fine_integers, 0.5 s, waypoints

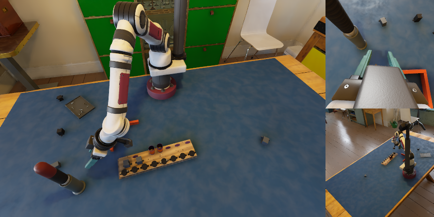R 387 -337 73, -5 -60 -80, -99 11 -2, 48. Camera 654 -95 614, -63 9 -77, 18 98 -3
38656,-33666,7290,17365,-19438,6049,4790

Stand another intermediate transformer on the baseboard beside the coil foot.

36385,-49332,5824,16973,-22016,3632,4790
